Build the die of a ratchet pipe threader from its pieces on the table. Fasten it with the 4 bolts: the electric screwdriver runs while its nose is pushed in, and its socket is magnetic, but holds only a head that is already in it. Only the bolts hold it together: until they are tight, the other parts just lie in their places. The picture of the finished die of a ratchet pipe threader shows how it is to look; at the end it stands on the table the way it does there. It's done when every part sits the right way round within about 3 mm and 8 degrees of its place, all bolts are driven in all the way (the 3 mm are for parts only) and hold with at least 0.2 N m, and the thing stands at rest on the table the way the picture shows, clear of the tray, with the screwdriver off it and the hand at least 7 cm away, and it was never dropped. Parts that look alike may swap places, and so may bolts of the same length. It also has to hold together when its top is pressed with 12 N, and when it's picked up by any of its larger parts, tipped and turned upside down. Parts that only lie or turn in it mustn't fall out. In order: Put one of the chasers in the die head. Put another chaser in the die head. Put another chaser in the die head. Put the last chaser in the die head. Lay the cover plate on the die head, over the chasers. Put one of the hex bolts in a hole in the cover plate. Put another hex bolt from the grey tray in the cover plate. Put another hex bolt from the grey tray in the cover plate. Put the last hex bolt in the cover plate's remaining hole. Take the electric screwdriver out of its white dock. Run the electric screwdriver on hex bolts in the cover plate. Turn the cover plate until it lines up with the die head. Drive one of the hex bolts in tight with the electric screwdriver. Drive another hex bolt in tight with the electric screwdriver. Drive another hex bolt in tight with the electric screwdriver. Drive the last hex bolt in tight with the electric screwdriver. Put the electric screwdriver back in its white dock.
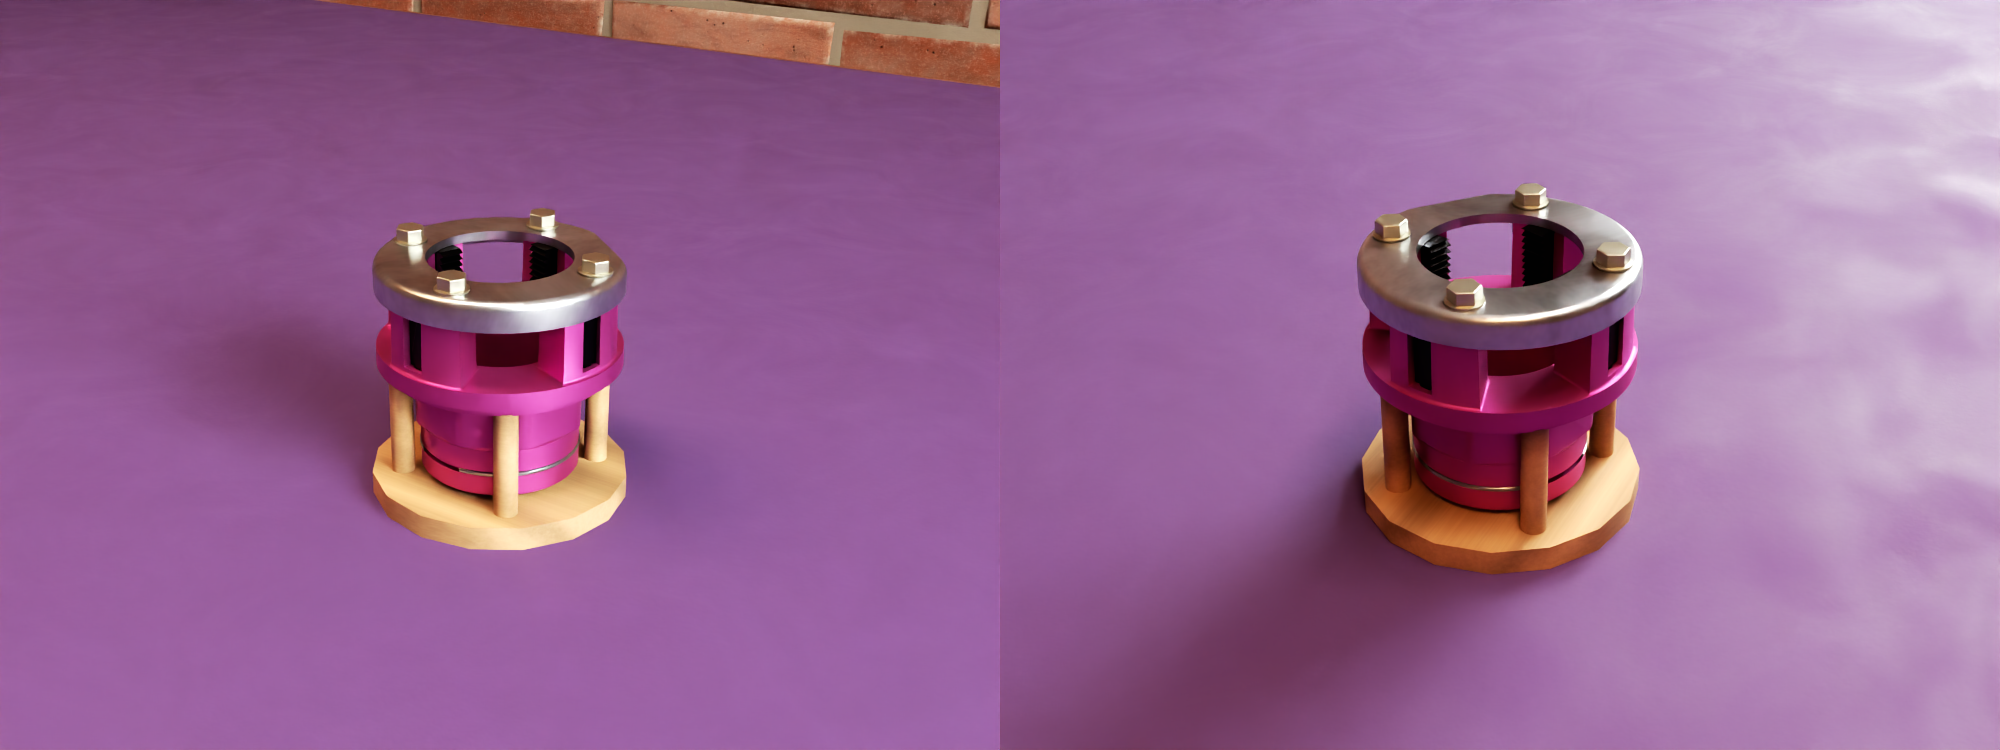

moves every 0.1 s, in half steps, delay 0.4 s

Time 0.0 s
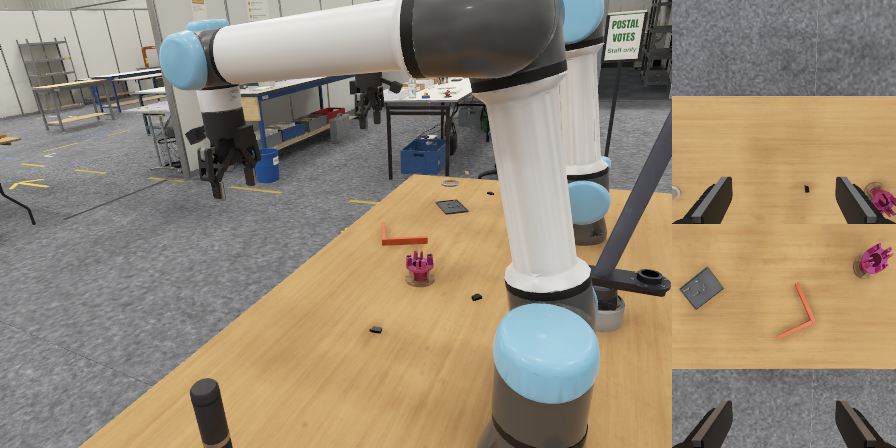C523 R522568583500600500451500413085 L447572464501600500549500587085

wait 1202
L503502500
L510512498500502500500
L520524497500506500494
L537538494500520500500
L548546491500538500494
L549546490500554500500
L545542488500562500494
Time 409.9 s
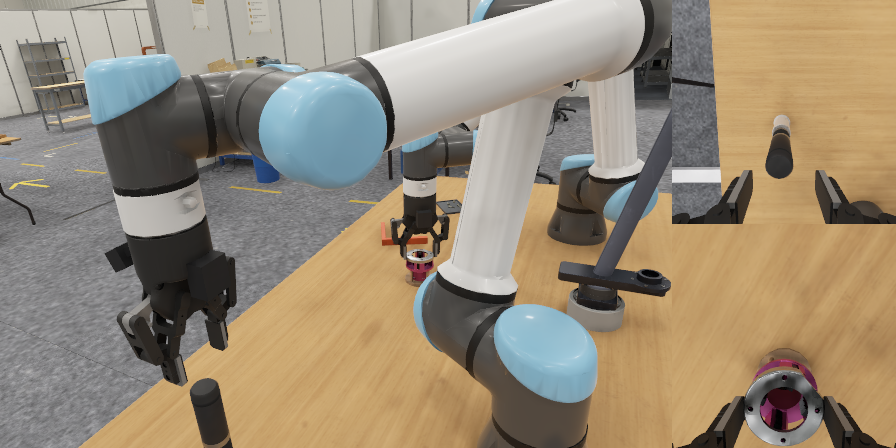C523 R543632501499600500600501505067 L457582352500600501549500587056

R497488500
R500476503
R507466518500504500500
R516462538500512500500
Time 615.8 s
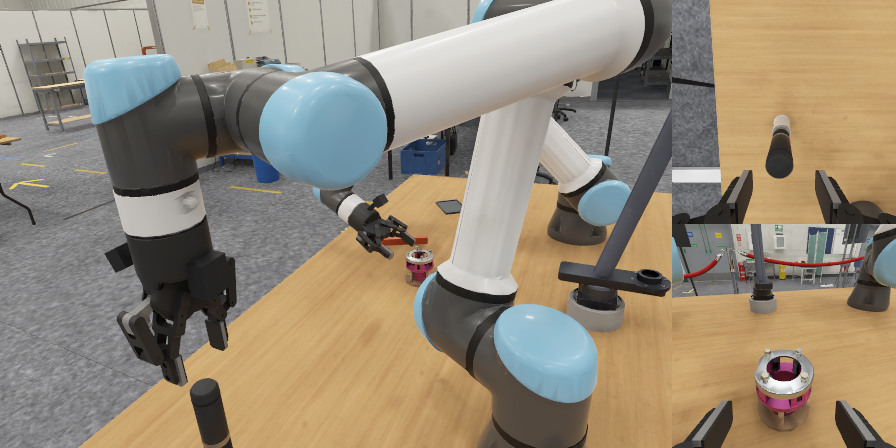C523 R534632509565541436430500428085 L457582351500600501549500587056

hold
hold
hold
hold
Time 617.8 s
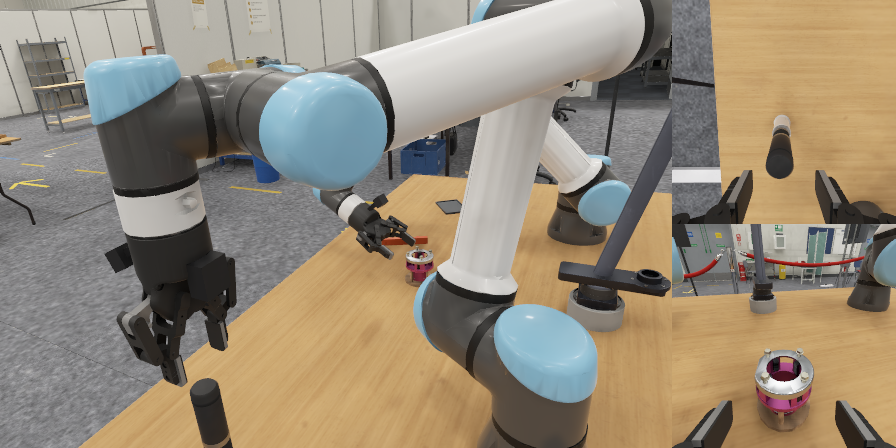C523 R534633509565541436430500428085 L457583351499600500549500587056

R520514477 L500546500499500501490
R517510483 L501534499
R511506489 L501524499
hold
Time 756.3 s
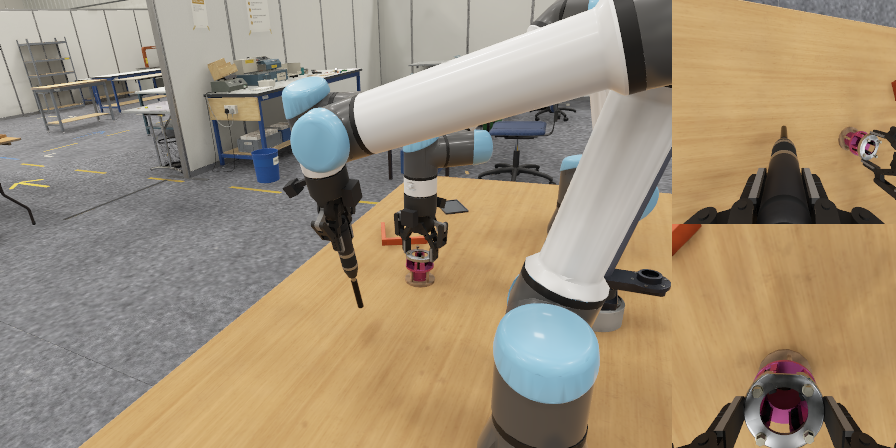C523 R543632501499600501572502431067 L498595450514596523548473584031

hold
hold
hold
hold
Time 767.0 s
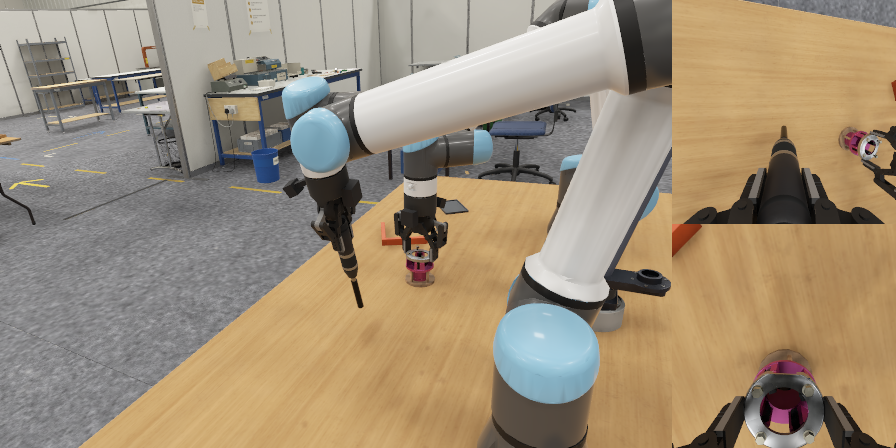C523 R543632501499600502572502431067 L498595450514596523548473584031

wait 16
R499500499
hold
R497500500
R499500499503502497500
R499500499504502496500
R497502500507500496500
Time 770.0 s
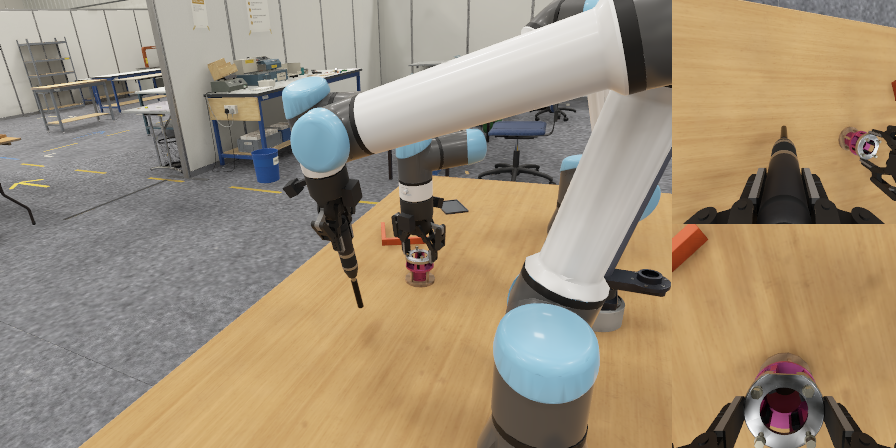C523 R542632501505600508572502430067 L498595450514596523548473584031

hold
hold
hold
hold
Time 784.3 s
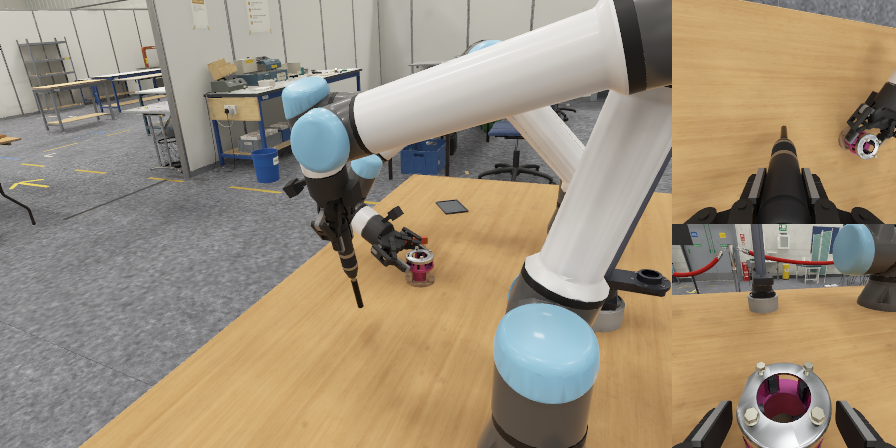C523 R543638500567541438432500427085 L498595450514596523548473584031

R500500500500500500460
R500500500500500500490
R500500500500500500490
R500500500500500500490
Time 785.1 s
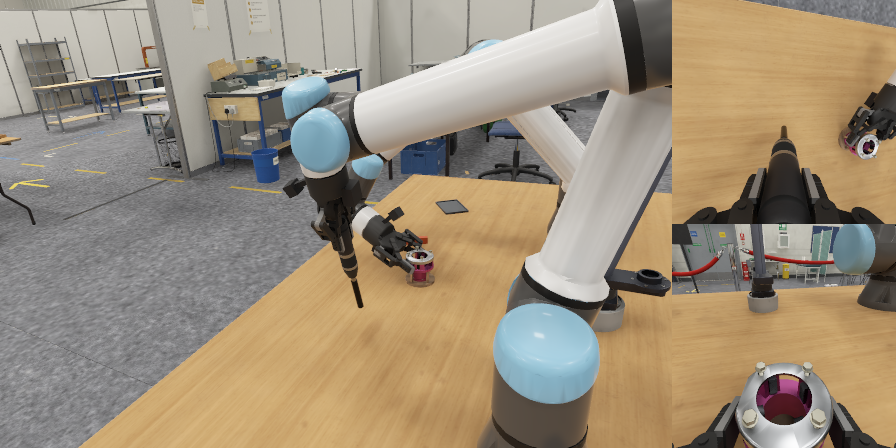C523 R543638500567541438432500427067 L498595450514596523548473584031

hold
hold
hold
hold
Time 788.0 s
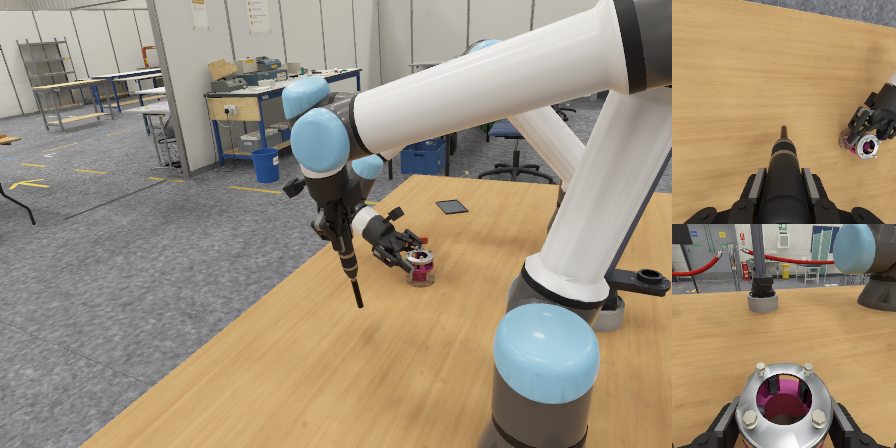C523 R543638500567541438432500427067 L498595450514596523548473584031

L550470546496508504500
L556466555493510507500
L561460560492512509500
L567458563492514506500
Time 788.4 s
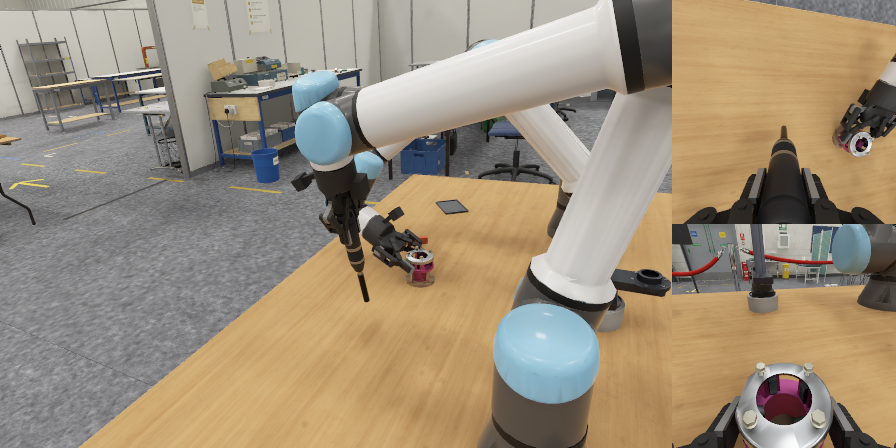C523 R543638500567541438432500427067 L504592456513597521549475584031

L570460563492514506500
L568464562490512507500
L568464562490512507500
L568462564492514506500
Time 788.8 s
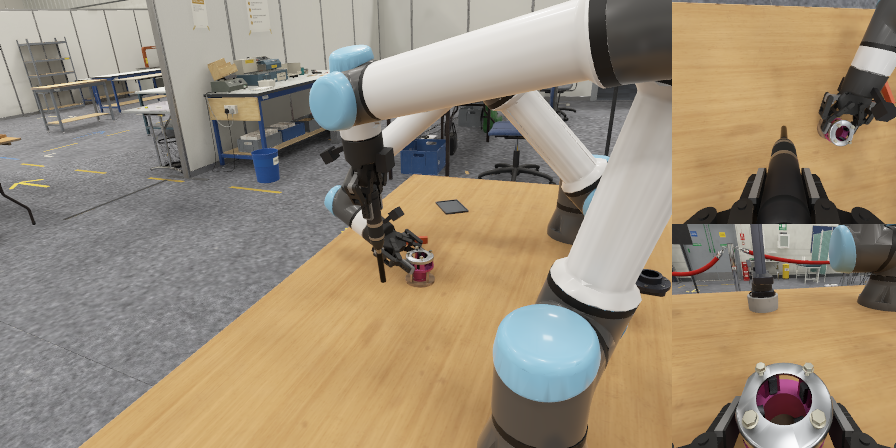C523 R543638500567541438432500427067 L517584469509599513558484580031

L564472560493512504500
L556486555493508501500
L541504543496506501500
L530520532497504500500
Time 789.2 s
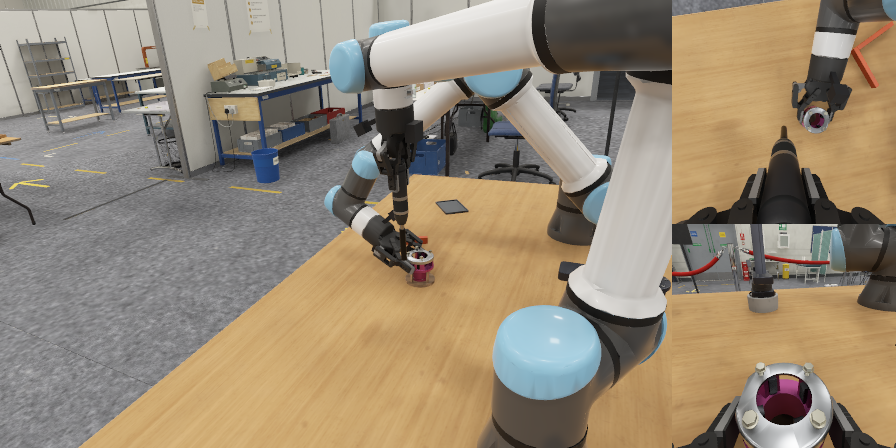C523 R543638500567541438432500427067 L532576483503600505566494575031

L519526518
L507524507
L501516501
hold
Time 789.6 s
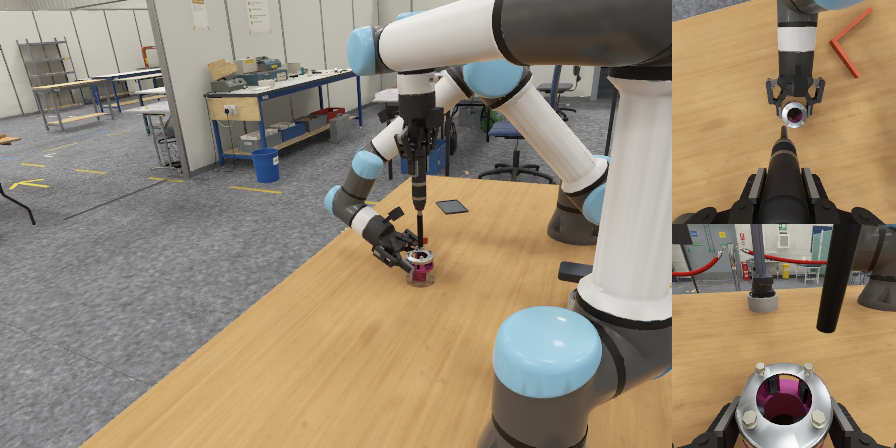C523 R543638500567541438432500427067 L542576493501600500570499572031

hold
hold
hold
hold
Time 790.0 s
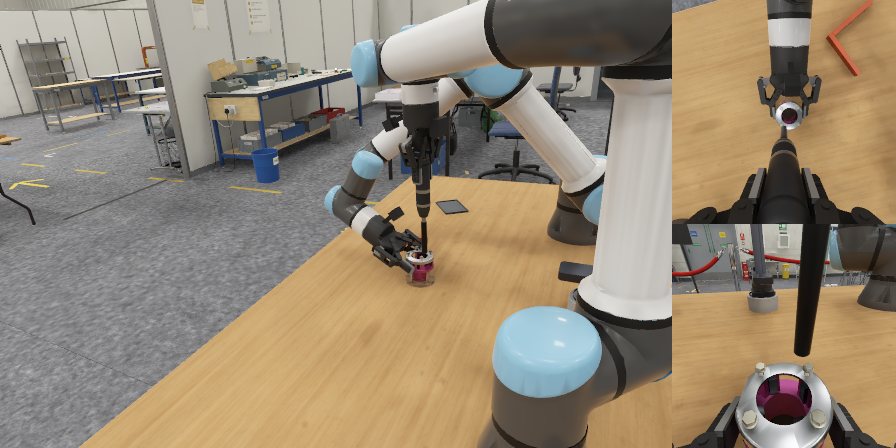C523 R543638500567541438432500427067 L543580494502600500570498572031

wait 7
L500498500499500501500
hold
hold
hold
hold
hold
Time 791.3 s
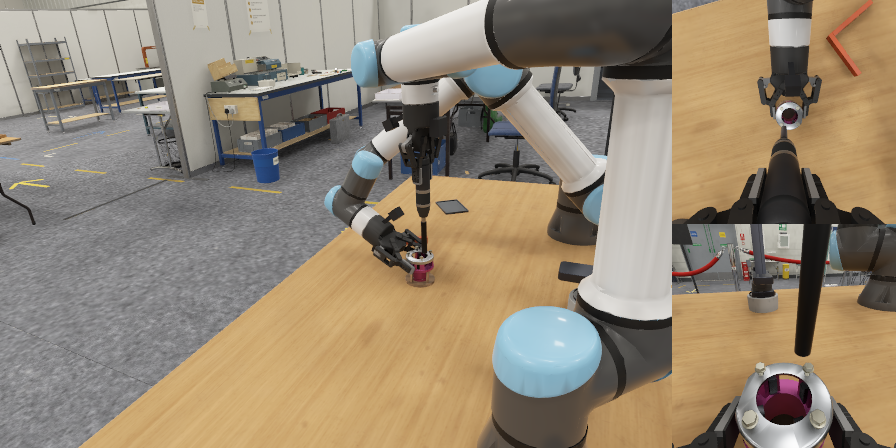C523 R543638500567541438432500427067 L543580494501600500570499572031

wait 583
L497498500
L496500499
L493502499503500500500
L493504499
L493504499
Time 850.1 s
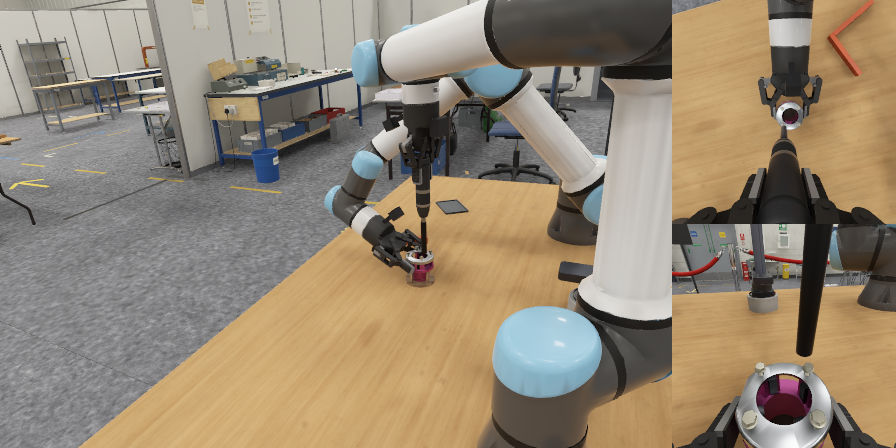C523 R543638500567541438432500427067 L543580494501600500570499572031

L496504499
L496502499
hold
hold
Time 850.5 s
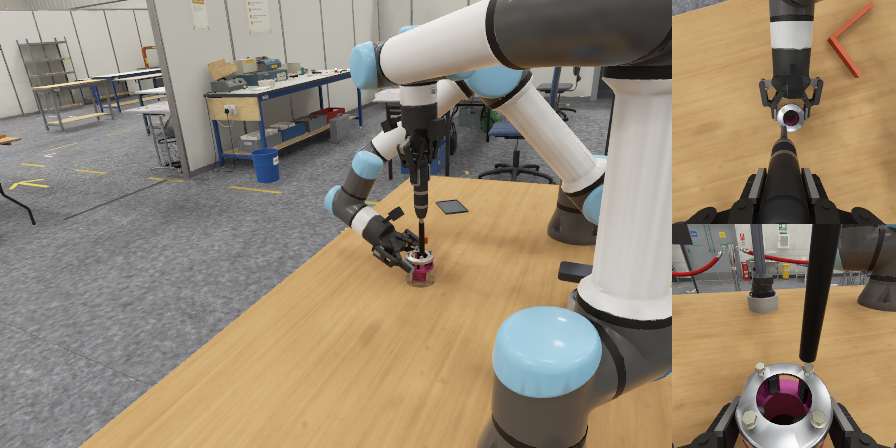C523 R543638500567541438432500427067 L542581494501600501570498571031

hold
hold
hold
hold
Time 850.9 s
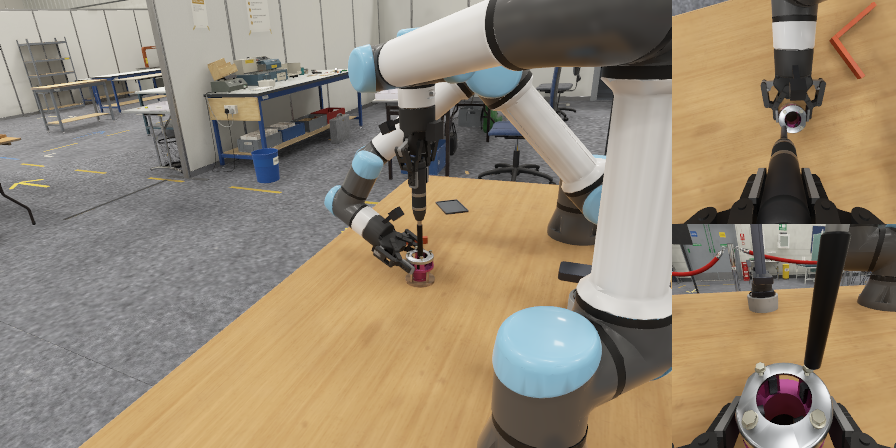C523 R543638500567541438432500427067 L541582493501600501570498572031

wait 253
L503498503499500501500
L504498504
L504500504
hold
L501500501
hold
hold
hold
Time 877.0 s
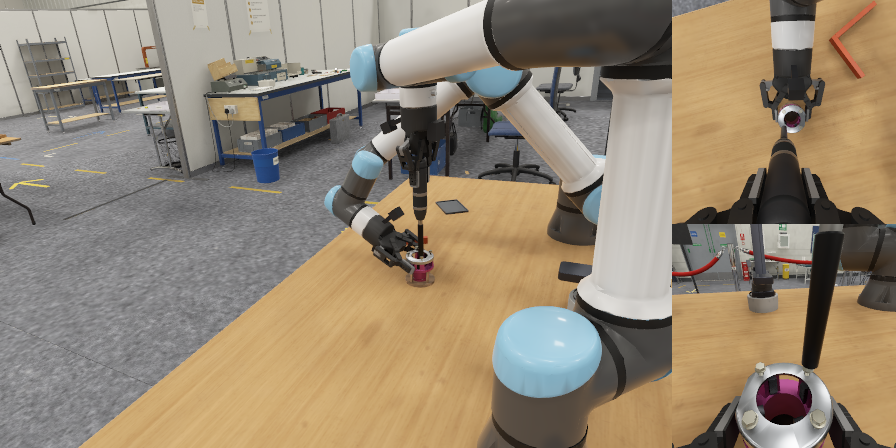C523 R543638500567541438432500427067 L542582494501600500570499572031

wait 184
L500498497
hold
hold
hold
hold
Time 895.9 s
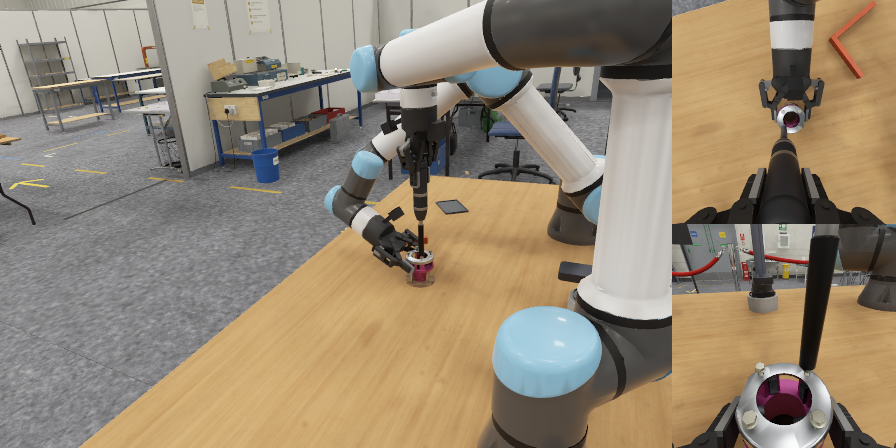C523 R543638500567541438432500427067 L542582494501600500570499572031

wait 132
L500500500
L500502500
L500502500
L501502499
L501502499
hold
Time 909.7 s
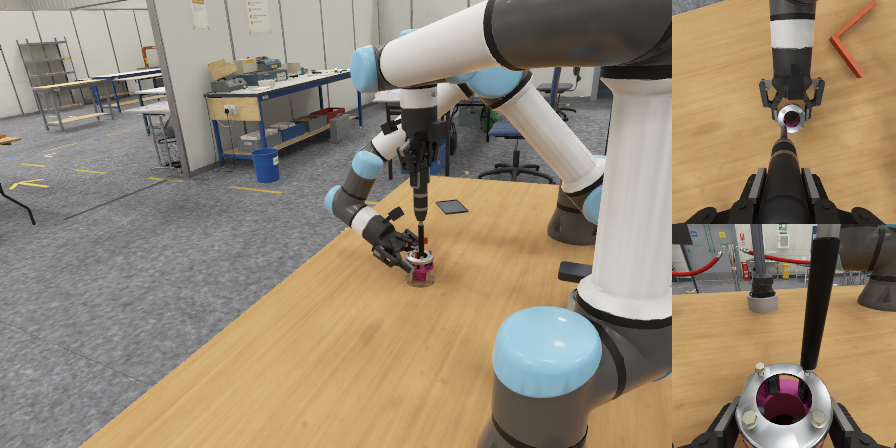C523 R543638500567541438432500427067 L542583494501600500570499572031

hold
hold
hold
hold
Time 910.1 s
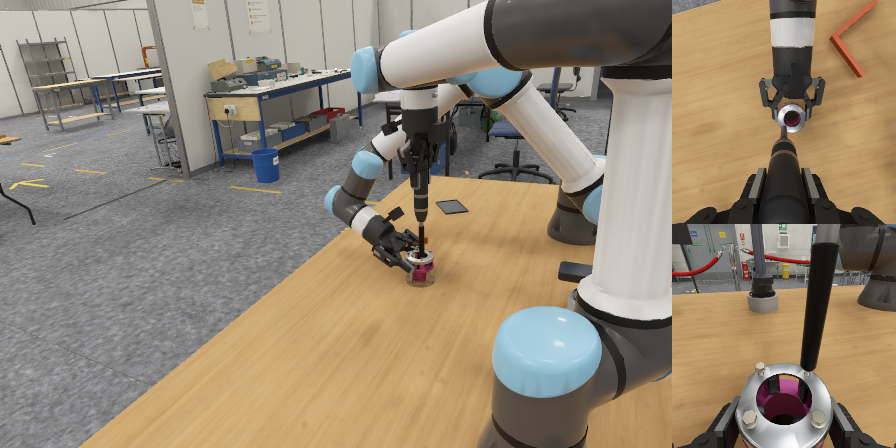C523 R543638500567541438432500427067 L542583494501600500570499572031

hold
hold
hold
hold
hold
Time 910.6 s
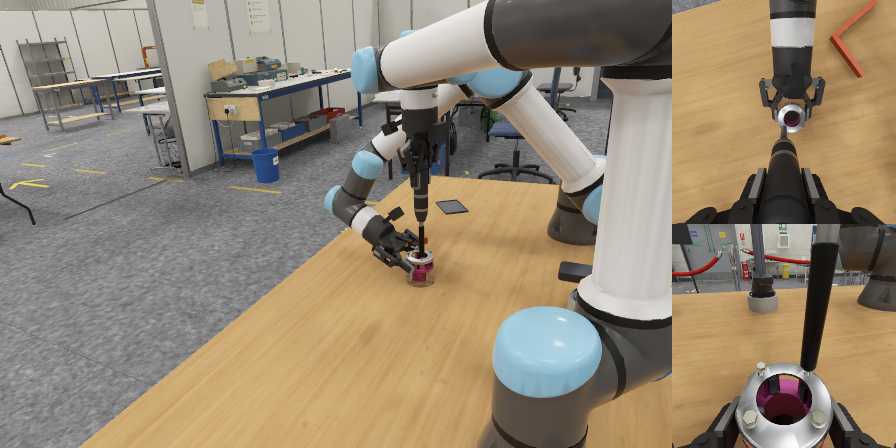C523 R543638500567541438432500427067 L542583494501600500570499572031

hold
hold
hold
hold
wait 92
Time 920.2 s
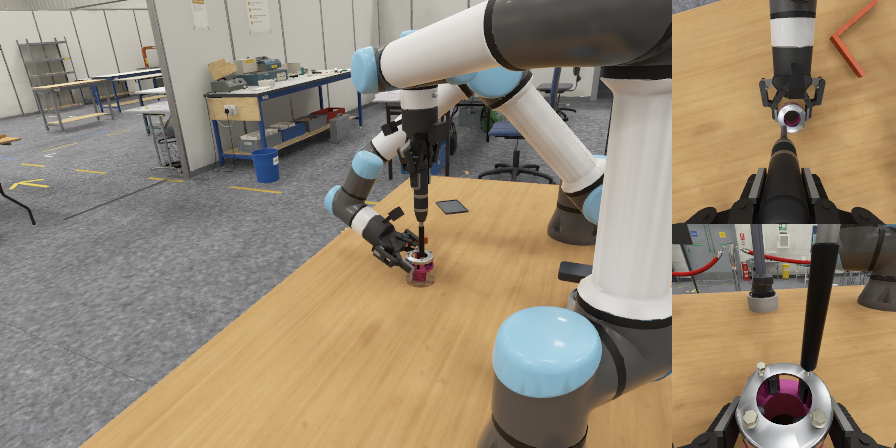C523 R543638500567541438432500427067 L542583494501600500570499572031

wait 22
L500504500
L500506500
hold
hold
L500506500
hold
hold
hold
L499506501
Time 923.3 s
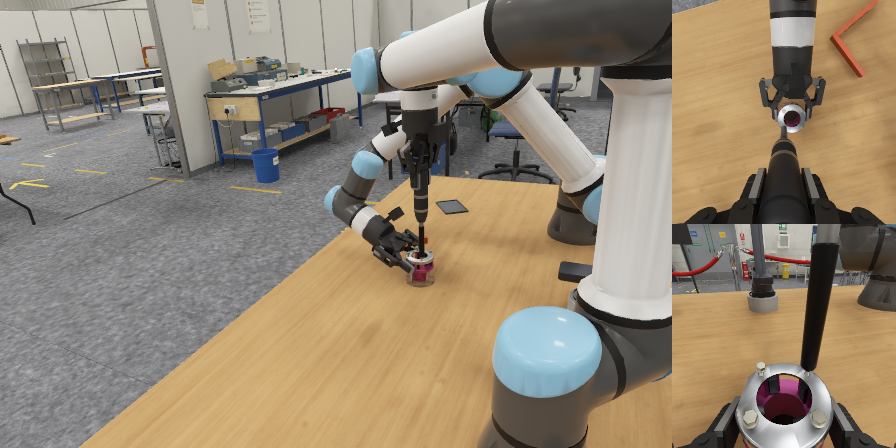C523 R543638500567541438432500427067 L542583494501600500570499572031

hold
hold
L500504500
L500506500500500500500
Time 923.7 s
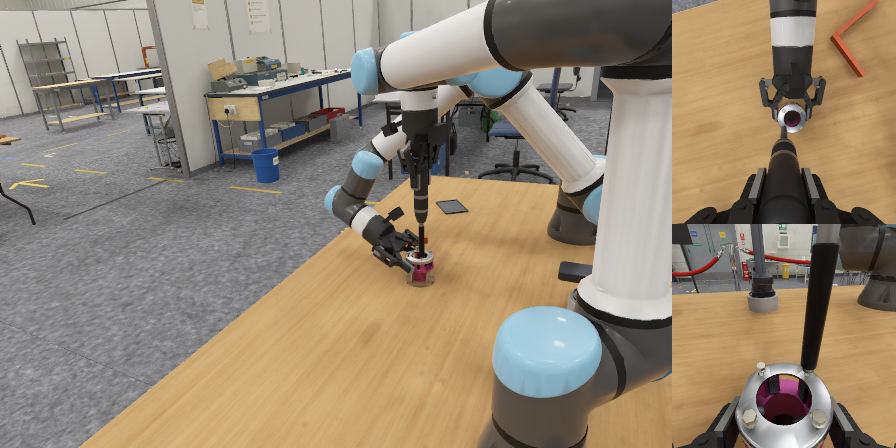C523 R543638500567541438432500427067 L542583494501600500570499572031

hold
hold
L500506500
hold
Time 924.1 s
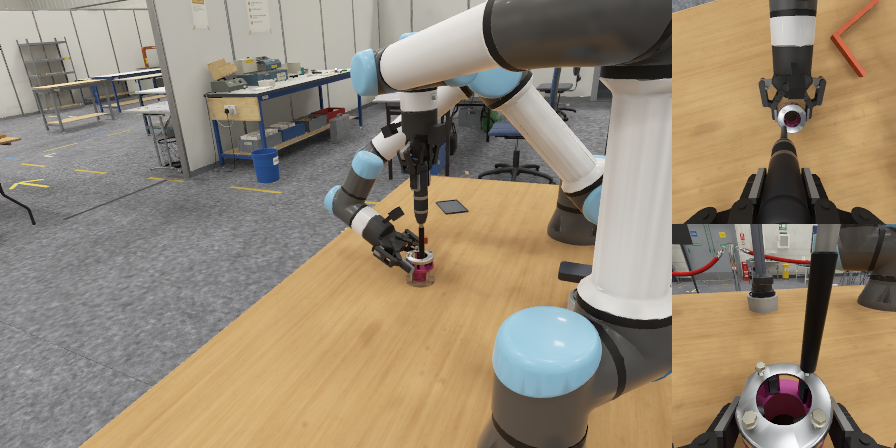C523 R543638500567541438432500427067 L542584494501600500570499572031

hold
L500506500
hold
hold
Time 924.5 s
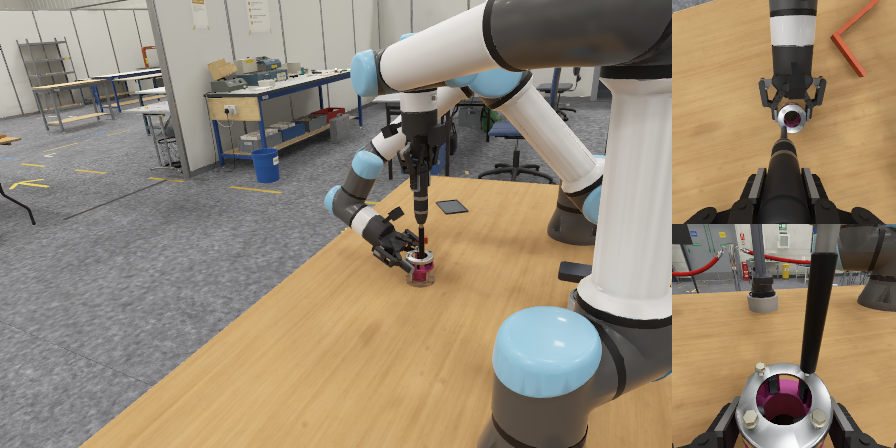C523 R543638500567541438432500427067 L542584494501600500570500572031

hold
hold
hold
hold
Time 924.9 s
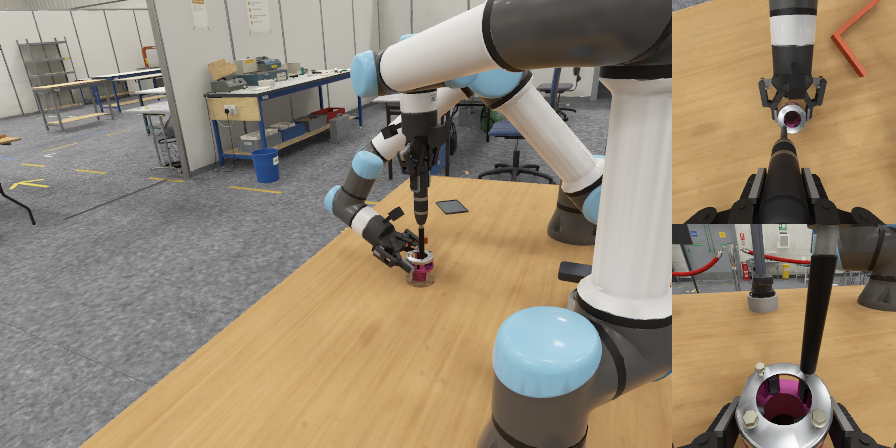C523 R543638500567541438432500427067 L542584494501600500570500572031

hold
hold
hold
hold
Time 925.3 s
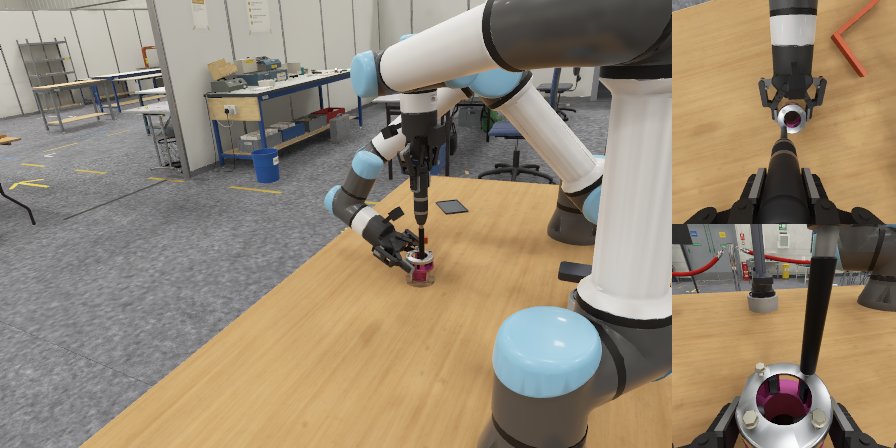C523 R543638500567541438432500427067 L542584494501600500570500572031

hold
hold
hold
hold
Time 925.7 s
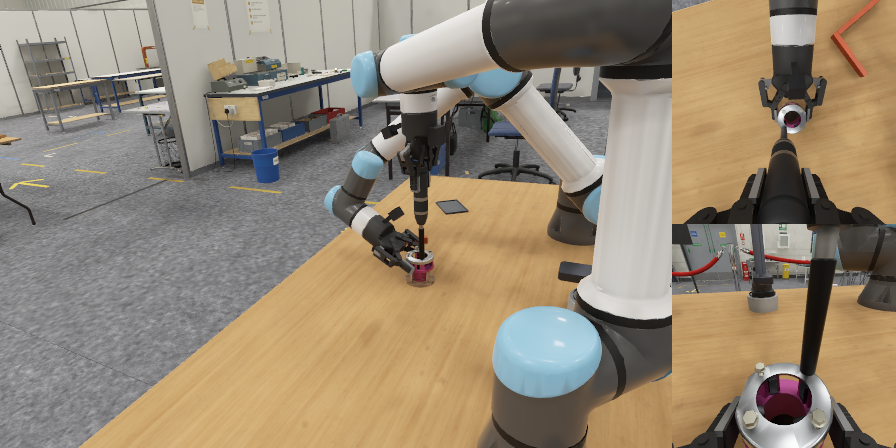C523 R543638500567541438432500427067 L542585494501600500570500572031

hold
hold
hold
hold
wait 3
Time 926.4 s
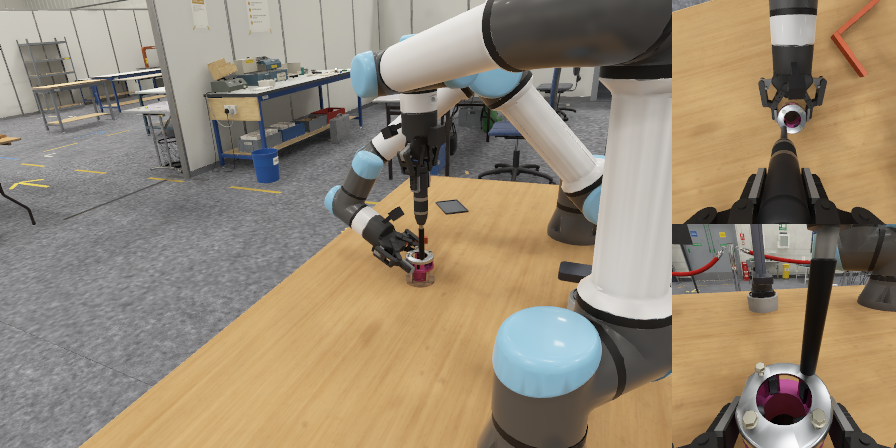C523 R543638500567541438432500427067 L542585494501600500570500572031

hold
hold
hold
hold
hold
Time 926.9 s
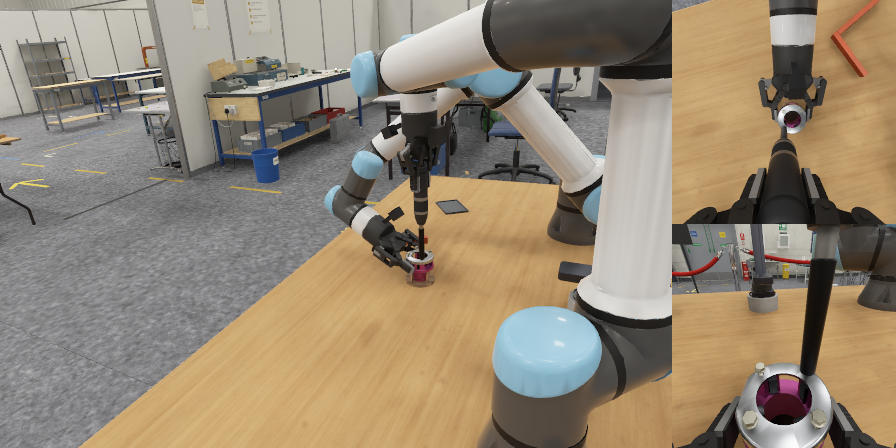C523 R543638500567541438432500427067 L542585494501600500570500572031

hold
hold
hold
hold
hold
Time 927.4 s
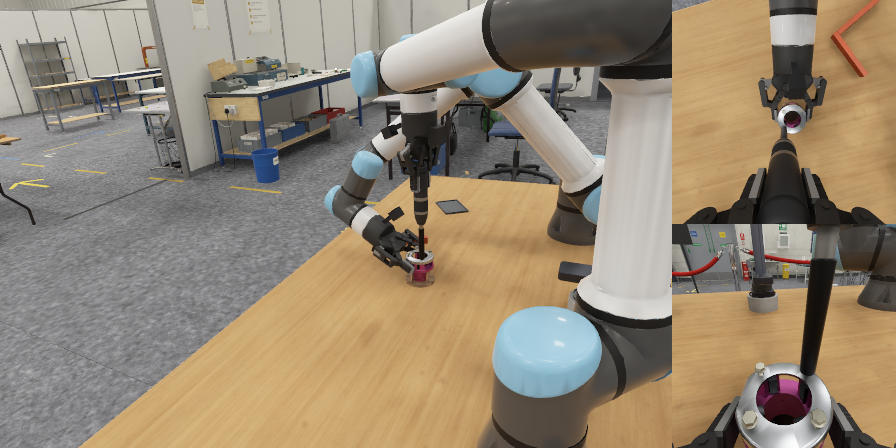C523 R543638500567541438432500427067 L542585494501600500570500572031

hold
hold
hold
hold
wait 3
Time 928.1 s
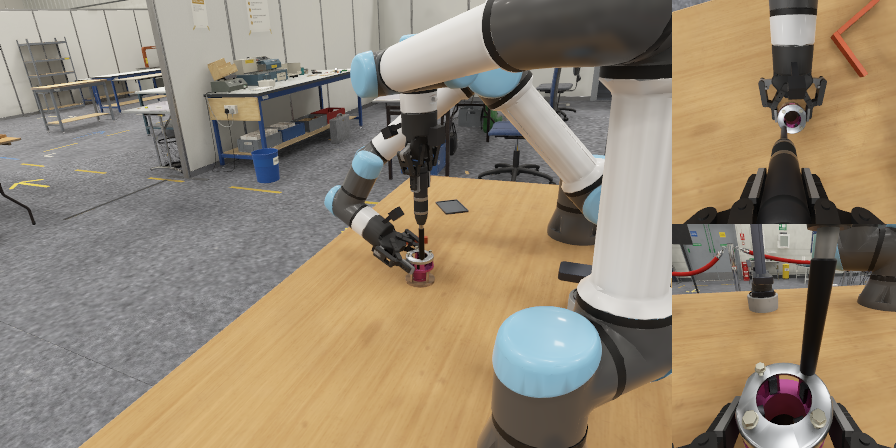C523 R543638500567541438432500427067 L542585494501600500570500572031

hold
hold
hold
hold
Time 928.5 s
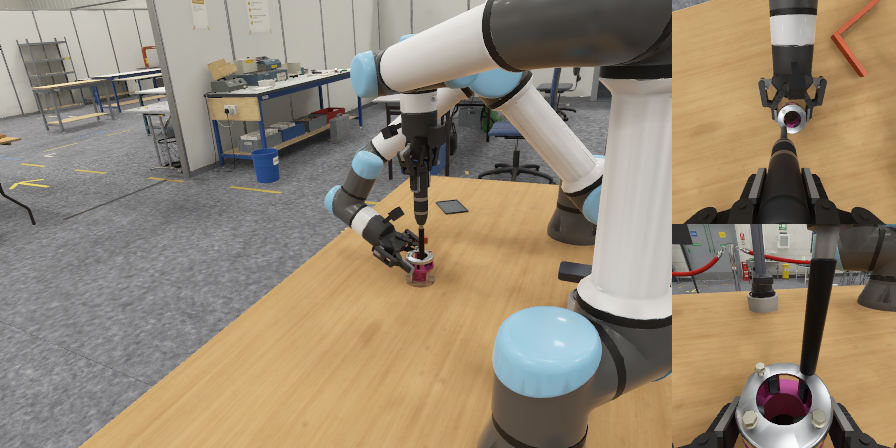C523 R543638500567541438432500427067 L542585494501600500570500572031

hold
hold
hold
hold
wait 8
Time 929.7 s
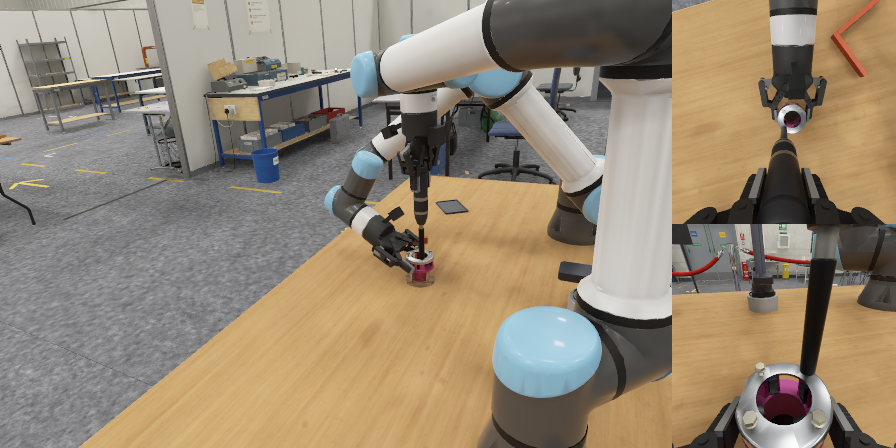C523 R543638500567541438432500427067 L542585494501600500570500572031

hold
hold
hold
hold
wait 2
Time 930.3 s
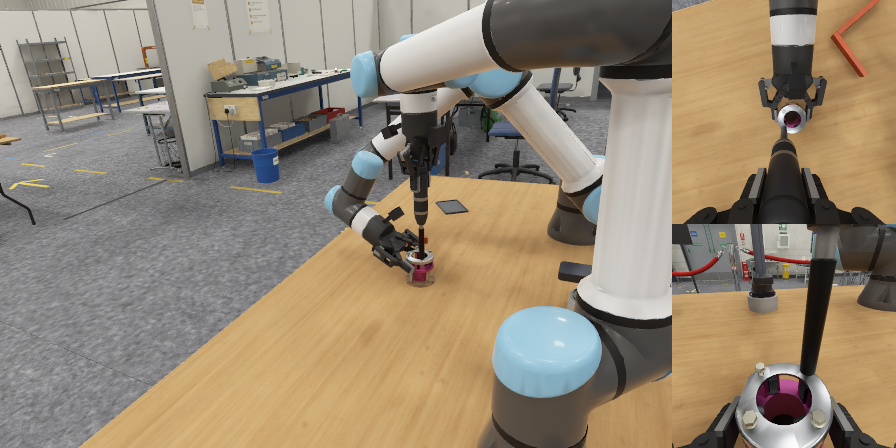C523 R543638500567541438432500427067 L542585494501600500570500572031

hold
hold
hold
hold
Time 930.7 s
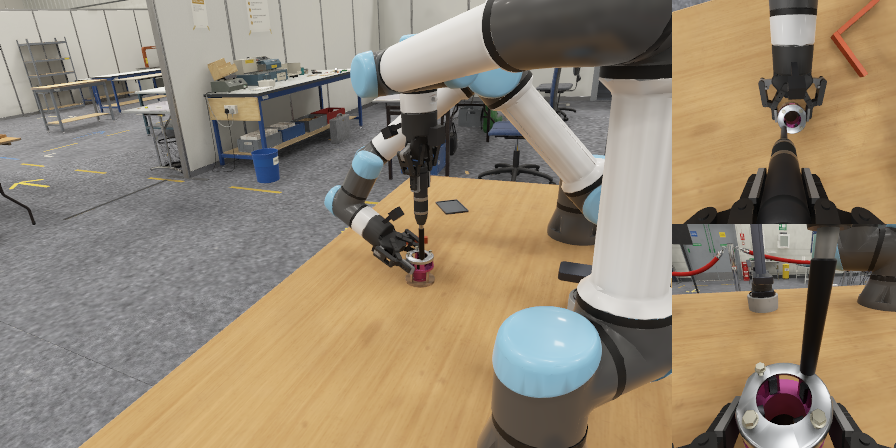C523 R543638500567541438432500427067 L542585494501600500570500572031

hold
hold
hold
hold
hold
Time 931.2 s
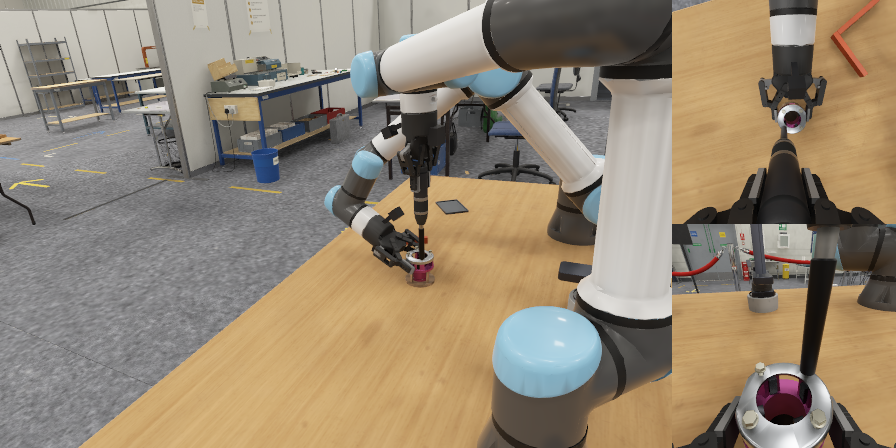C523 R543638500567541438432500427067 L542585494501600500570500572031

hold
hold
hold
hold
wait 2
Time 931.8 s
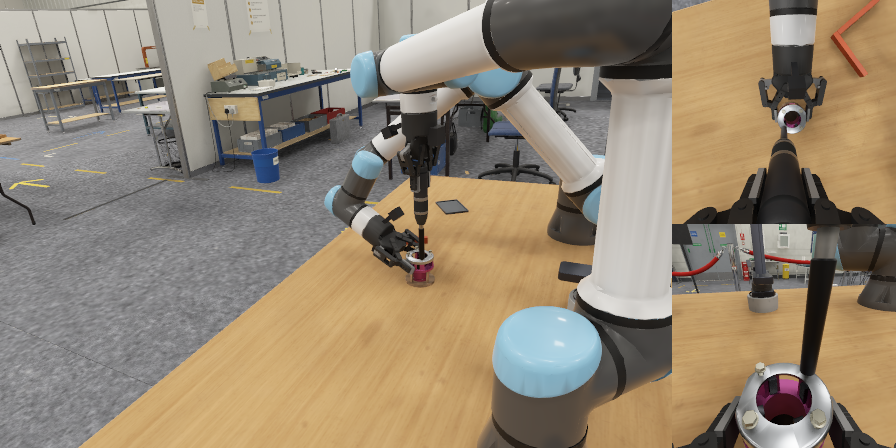C523 R543638500567541438432500427067 L542585494501600500570500572031

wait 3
L500504500
L500506500
hold
hold
L500506500
hold
hold
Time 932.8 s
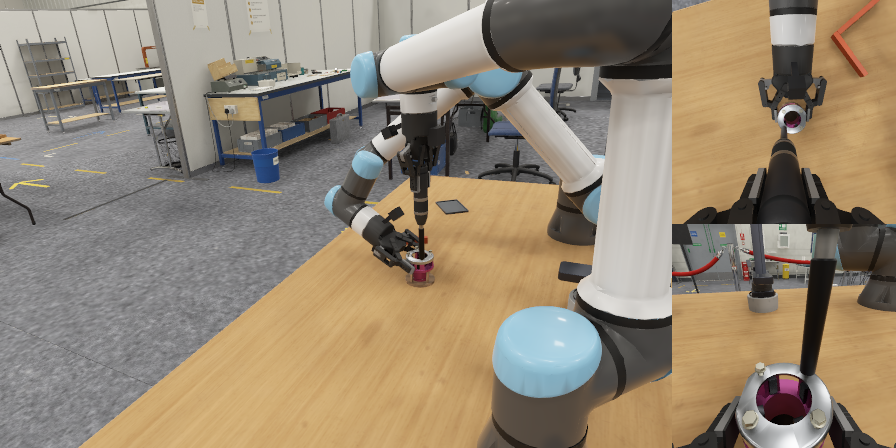C523 R543638500567541438432500427067 L542585494501600500570500572031

hold
L500506500
hold
L500506500
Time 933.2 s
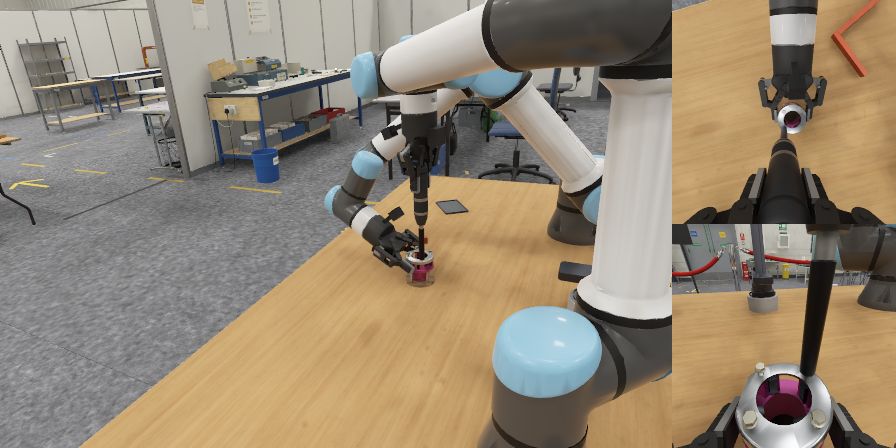C523 R543638500567541438432500427067 L542585494501600500570500572031

hold
L501506499
hold
L500506500
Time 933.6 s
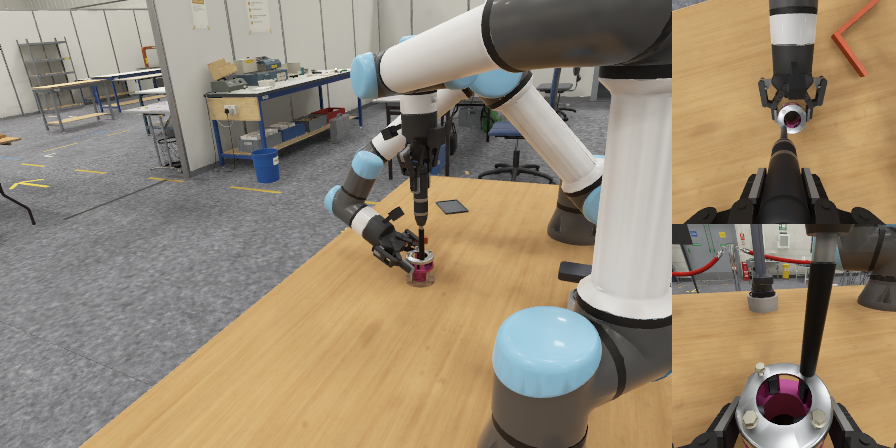C523 R543638500567541438432500427067 L542585494501600500570500572031

hold
L500506500
hold
L500508500
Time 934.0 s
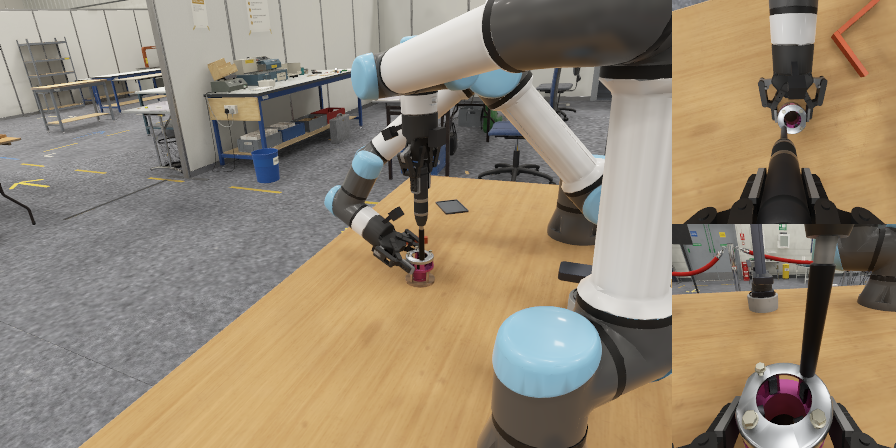C523 R543638500567541438432500427067 L542585494501600500570500572031

hold
hold
hold
hold
